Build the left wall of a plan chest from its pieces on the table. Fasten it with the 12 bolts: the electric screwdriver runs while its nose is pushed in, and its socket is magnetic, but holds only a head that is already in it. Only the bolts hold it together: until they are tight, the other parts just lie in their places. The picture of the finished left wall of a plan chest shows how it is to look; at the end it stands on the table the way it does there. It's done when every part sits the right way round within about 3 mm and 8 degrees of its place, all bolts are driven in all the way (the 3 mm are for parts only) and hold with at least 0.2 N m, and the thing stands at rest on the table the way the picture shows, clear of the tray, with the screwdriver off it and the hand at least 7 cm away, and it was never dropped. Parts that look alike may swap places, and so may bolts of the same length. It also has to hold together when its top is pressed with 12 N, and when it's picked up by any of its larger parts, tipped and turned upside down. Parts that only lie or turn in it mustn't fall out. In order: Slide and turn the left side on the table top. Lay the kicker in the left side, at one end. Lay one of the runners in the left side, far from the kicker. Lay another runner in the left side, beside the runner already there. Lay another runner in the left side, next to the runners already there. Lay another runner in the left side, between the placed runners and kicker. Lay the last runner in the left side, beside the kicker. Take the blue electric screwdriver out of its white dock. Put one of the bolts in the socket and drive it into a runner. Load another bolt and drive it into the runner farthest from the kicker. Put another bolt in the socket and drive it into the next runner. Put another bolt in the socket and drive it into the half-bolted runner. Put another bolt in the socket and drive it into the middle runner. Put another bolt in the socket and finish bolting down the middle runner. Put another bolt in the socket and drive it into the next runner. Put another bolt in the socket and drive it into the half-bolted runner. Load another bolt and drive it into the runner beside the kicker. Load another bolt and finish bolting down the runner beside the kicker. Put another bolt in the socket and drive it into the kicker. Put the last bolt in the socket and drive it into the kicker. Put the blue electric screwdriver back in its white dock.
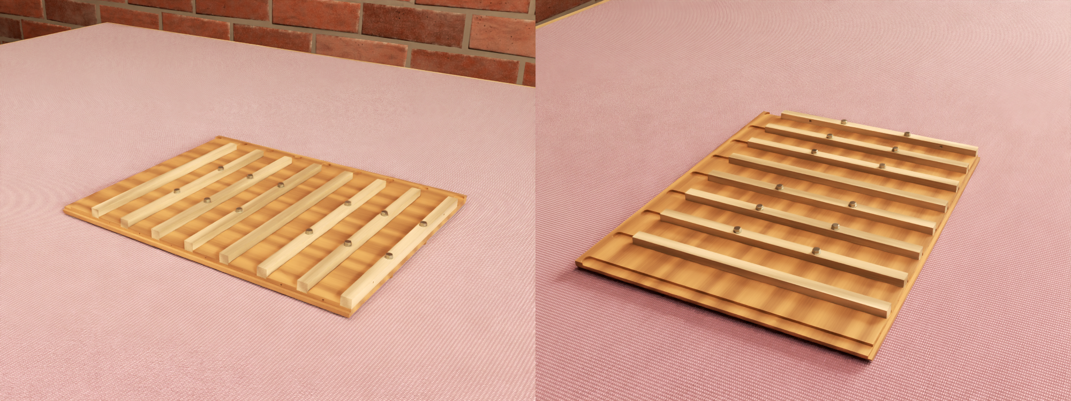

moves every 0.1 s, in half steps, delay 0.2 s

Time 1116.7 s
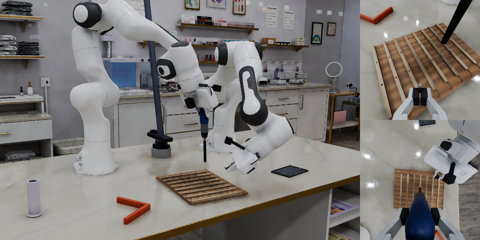C510 R525560602534593515553494415034e412464645 L546611591421561501500499600002e566500675

R521470500500434476500 L516486560497476521500
R521474500500440476500 L513488545498482518500
R520480498501448477500 L511492528499488514500
R516498499502462482500 L505498514
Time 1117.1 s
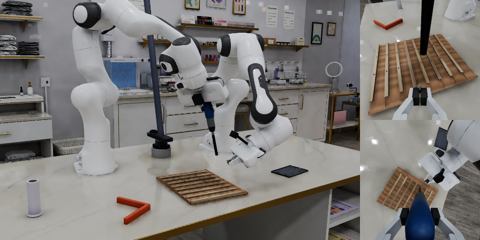C510 R529554602538587530584481449034e413465641 L550608604415550483481501598002e570490683

R514512498502478487500
R511522501
R508518500 L500500500500500500500
R504510502500500500500
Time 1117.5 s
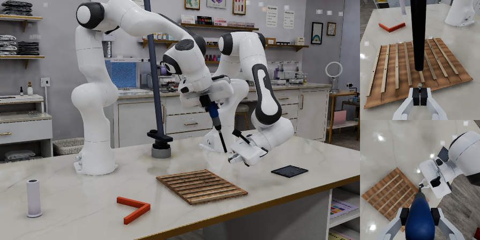C510 R533554602540582541591471470034e418465638 L551607606413546480477500597002e571488685

hold
hold
hold
hold
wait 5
